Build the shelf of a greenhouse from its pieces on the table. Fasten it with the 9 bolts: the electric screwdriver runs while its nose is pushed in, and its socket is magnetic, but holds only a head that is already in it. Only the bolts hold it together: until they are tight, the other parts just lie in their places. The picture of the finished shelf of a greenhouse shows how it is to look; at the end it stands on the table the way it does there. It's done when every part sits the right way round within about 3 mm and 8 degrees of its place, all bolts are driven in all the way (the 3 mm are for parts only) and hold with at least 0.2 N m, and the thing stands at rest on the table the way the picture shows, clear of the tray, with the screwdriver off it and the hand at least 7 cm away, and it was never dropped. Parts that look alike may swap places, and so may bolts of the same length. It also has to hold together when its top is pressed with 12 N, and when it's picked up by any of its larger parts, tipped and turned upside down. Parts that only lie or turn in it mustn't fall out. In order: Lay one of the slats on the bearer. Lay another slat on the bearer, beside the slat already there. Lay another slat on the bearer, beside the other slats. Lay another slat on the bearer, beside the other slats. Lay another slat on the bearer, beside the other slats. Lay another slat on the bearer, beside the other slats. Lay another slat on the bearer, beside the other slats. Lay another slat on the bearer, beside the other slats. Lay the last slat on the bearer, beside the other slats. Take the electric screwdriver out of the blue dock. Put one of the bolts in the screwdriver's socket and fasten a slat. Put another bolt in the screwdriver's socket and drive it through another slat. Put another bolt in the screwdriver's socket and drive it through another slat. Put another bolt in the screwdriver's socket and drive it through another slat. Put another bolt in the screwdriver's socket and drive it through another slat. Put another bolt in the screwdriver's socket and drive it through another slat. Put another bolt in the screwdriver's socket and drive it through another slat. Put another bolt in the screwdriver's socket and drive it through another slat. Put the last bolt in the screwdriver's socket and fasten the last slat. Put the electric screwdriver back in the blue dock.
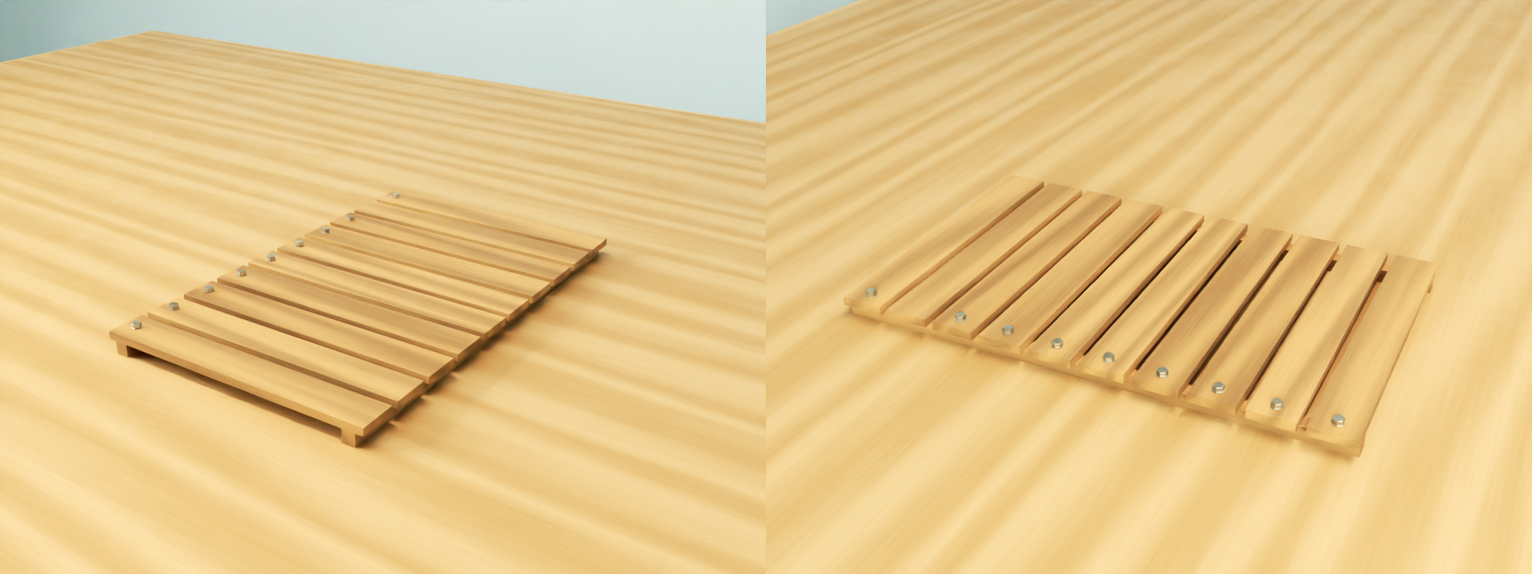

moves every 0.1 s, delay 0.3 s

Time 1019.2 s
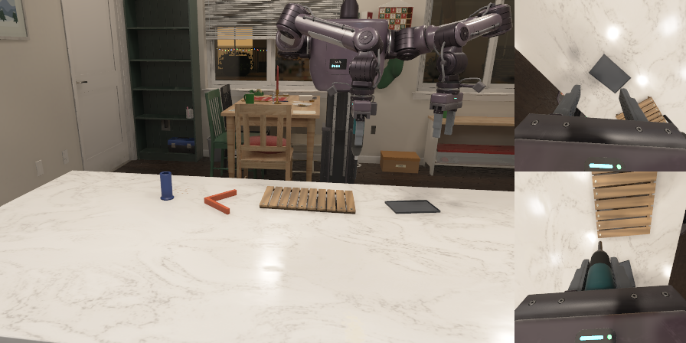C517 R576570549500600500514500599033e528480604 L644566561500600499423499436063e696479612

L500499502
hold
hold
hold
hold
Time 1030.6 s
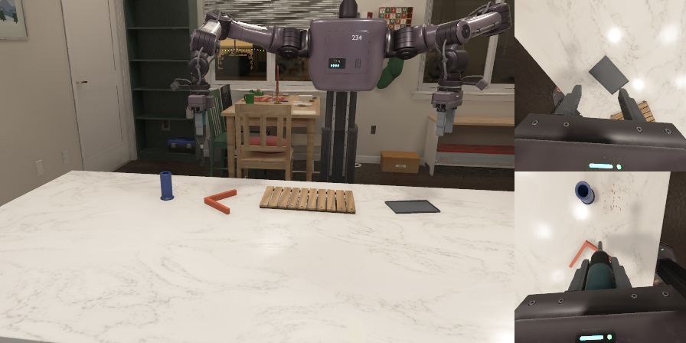C517 R453570584500600500514500599033e461481656 L645565561500600499431500428060e696479612

B511456501
B512452500
B511453499
B509460500
B507471501
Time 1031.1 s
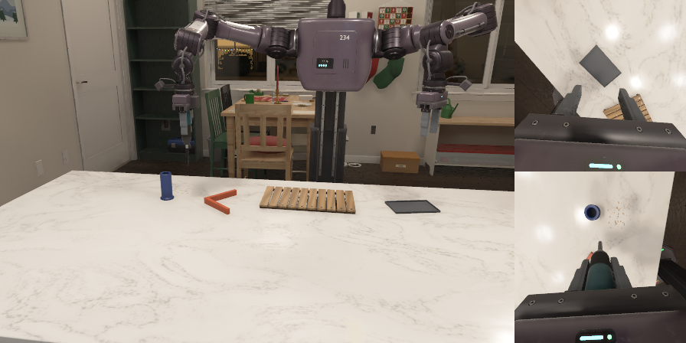C517 R437570582500600500514500599033e447481654 L629565559500600499431500428060e683478611

B504485500
hold
hold
hold
hold
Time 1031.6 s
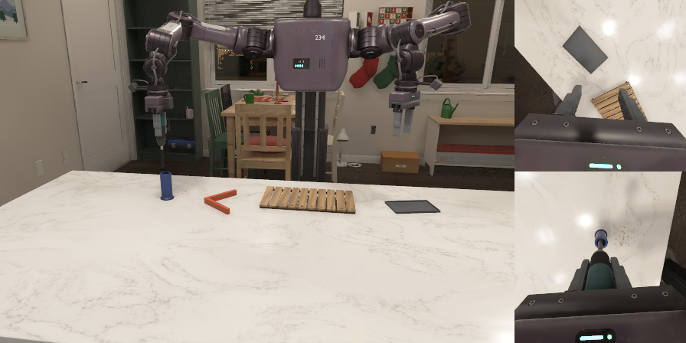C517 R419571581500600500514500599033e428481652 L612565558501600499431500428060e664479610

hold
hold
hold
hold
hold
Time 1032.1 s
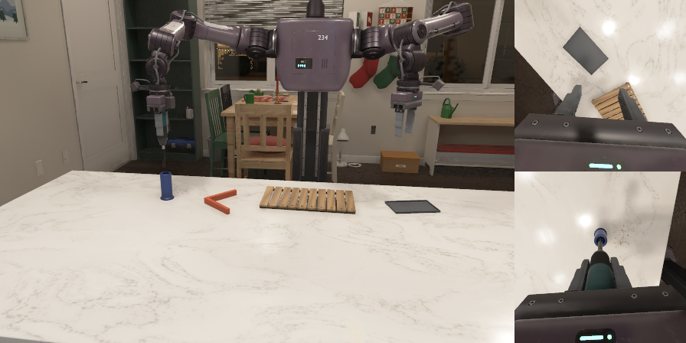C517 R420570581500600500514500599033e428481652 L613565558500600499431500428060e664479609

hold
hold
hold
hold
hold
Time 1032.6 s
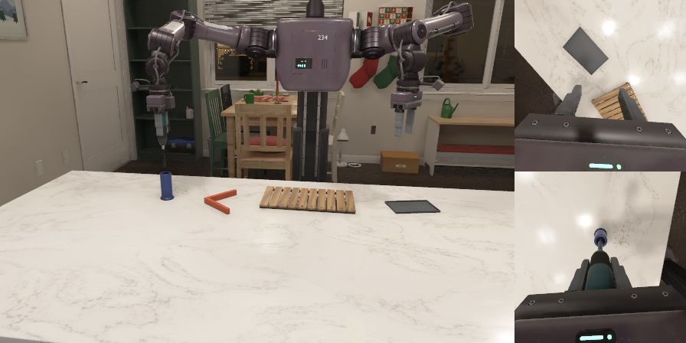C517 R420570581500600500514500599033e428481652 L613565558500600499431500428060e664479609

hold
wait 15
R502504502
R503512503
R503520502e499512495
R502525501
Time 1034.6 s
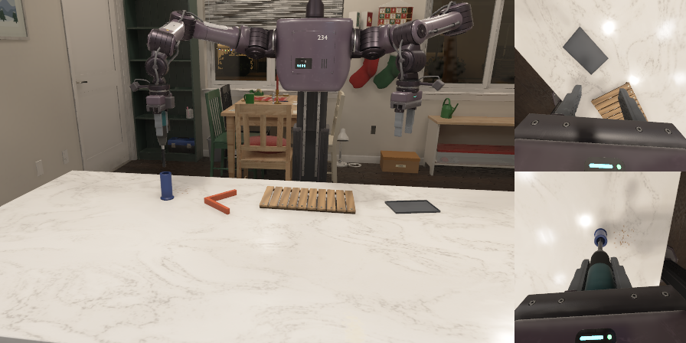C517 R420570581500600500514500599033e428481652 L613565558500600499431500428060e664479609

R501528501e500516492
R501527501
R502524502
R502520501e501511493
R501515502
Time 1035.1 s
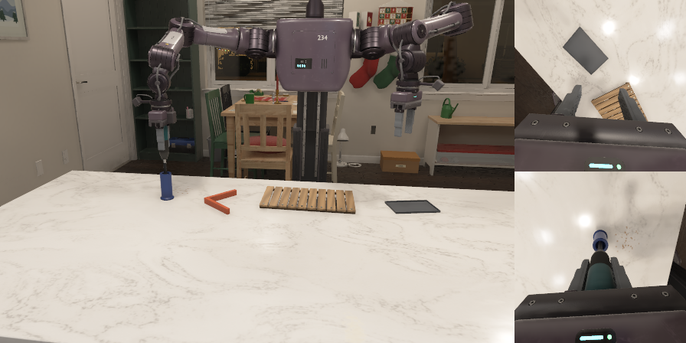C517 R421584581500600500514500599033e428487651 L613565558500600499431500428060e664479609

R501511502
R501508501
R501507501
R501506501
R501504501
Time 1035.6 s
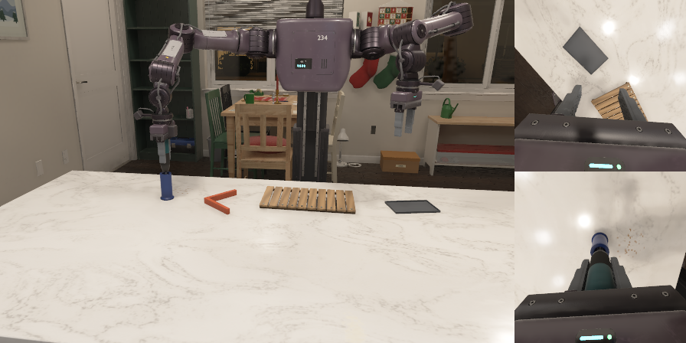C517 R421594581500600500514500599033e428492649 L613565558500600499431500428060e664479609

R501502501
hold
hold
hold
hold
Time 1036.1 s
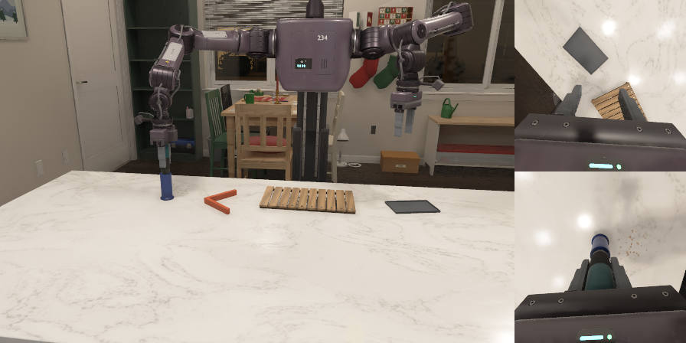C517 R421598581500600500514500599033e428494648 L613565558500600499431500428060e664479609

hold
hold
hold
hold
R502500501500500500519
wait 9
R500495502500500500504
R500487502
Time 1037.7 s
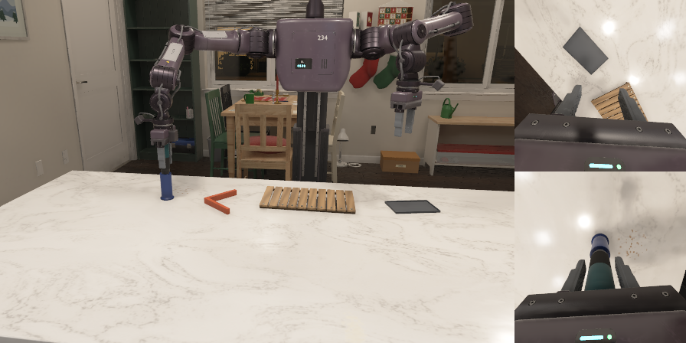C517 R421598581500600500514500599052e428494647 L613565558500600499431500428060e664479609

R501476501
R501466501
R501459501500500500504
R501457501
R500461501
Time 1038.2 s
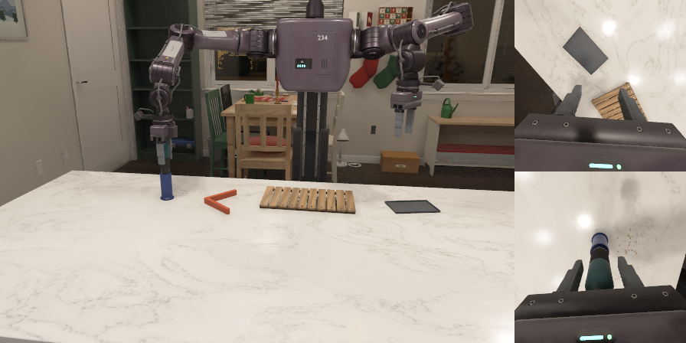C517 R421593582500600500514500599056e427492649 L613565558500600499431500428060e664479609

R500470501
R500481501
R501491501
R501497501
hold
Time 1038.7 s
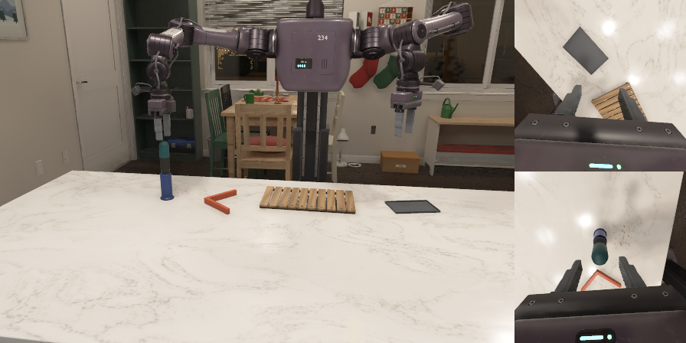C517 R421573582500600500514500599060e427488654 L613565558500600499431500428060e664479609

hold
hold
hold
hold
hold
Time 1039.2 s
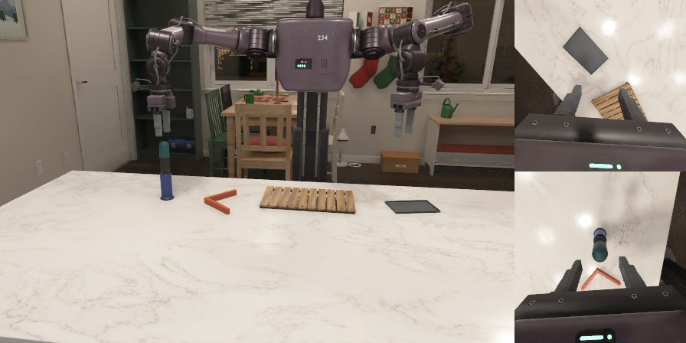C517 R421570582500600500514500599060e427487654 L613565558500600499431500428060e664479609

hold
hold
hold
hold
hold
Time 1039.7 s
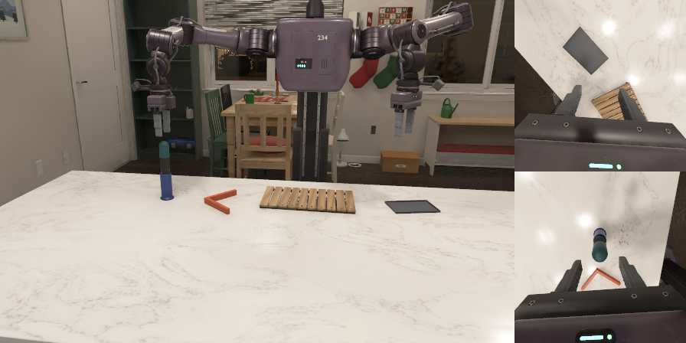C517 R421570582500600500514500599060e427487654 L613565558500600499431500428060e664479609

done
